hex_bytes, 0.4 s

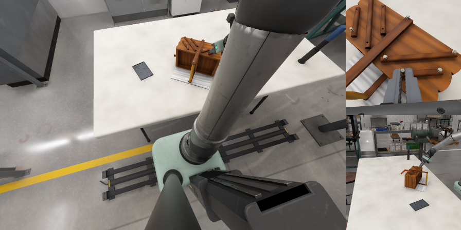R 221 437 581, -27 76 59, 91 -1 42, 6. Base. Camera 622, 0 91 40, 100 0 0

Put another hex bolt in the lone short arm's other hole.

7ED80081E800800800FFF800800800
